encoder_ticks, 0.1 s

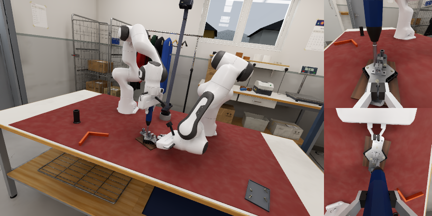R joints 36 3 9 133 0 44 -31, 422 0 218, 0 0 -100, 97 -24 0, 34. L joints -17 37 27 133 72 66 17, 440 97 74, -27 -94 -20, -96 27 0, 3. Camera 1262 304 576, -90 -25 -35, -31 94 13
2460,2080,2146,3566,2042,2547,1694,34,1857,2474,2356,3561,2869,2795,2242,3

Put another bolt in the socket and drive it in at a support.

2461,2085,2147,3570,2040,2538,1696,24,1857,2476,2355,3560,2868,2793,2242,7
